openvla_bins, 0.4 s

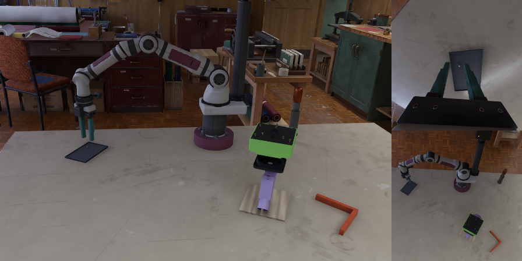R -438 23 1471, -4 91 41, 84 25 -48, 36. Camera 674, 3 -91 -40

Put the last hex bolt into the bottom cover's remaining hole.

129 130 125 125 211 165 101
